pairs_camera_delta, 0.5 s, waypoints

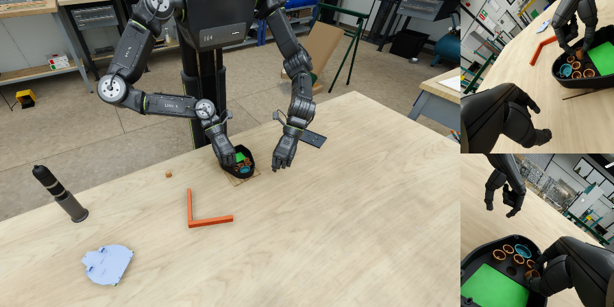R 4 35 791, 18 75 64, 44 52 -73, 5, tips 13 27 104, 14 51 105, 5 37 55, -8 35 49, -18 34 45. L 163 41 777, 1 72 70, 52 -60 61, 18, tips 13 -18 104, 12 -61 105, 5 -37 62, -8 -34 56, -18 -33 50. Base. Camera 617, -1 -72 -70

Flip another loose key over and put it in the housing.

R: position x=+1 y=+1 z=+3 rotation rx=-4.9 ry=-5.6 rz=+5.8 grip=-5 thumb thumb_x=+1 thumb_y=+5 thumb_z=-1 index index_x=+0 index_y=-6 index_z=-2 middle middle_x=+0 middle_y=+0 middle_z=+0 ring ring_x=+0 ring_y=+0 ring_z=+0 little little_x=+0 little_y=+0 little_z=+0 | L: position x=+0 y=+0 z=+0 grip=-1 thumb thumb_x=+0 thumb_y=+0 thumb_z=+0 index index_x=+0 index_y=+0 index_z=+0 middle middle_x=+0 middle_y=+0 middle_z=+0 ring ring_x=+0 ring_y=+0 ring_z=+0 little little_x=+0 little_y=+0 little_z=+0
